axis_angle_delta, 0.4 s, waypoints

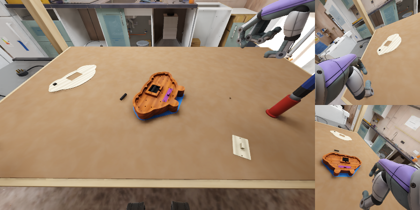R 496 -255 1011, 0 5 -100, 84 53 3, 31, tips 16 15 107, 16 78 108, 7 43 74, -10 40 66. L 366 456 945, 1 0 -100, -74 -67 0, 11, tips 18 -29 106, 17 -66 108, 6 -43 74, -10 -40 66. Base. Head 0 50. Camera 204 0 1142, 64 0 -77, 0 -100 0

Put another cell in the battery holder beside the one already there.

right position: -1.3 -3.5 2.0; rotation: -0.37 -0.02 0.93 7.9; gripper: 3.1; thumb: -0.1 -0.1 -0.1; index: 0.0 0.0 0.0; middle: 0.0 0.0 0.0; ring: 0.0 0.0 -0.1
left position: -2.4 3.4 -2.9; rotation: 0.01 0.02 1.00 17.0; gripper: 1.1; thumb: 0.0 0.0 0.0; index: 0.0 0.0 0.0; middle: 0.0 0.0 0.0; ring: 0.0 0.0 0.0
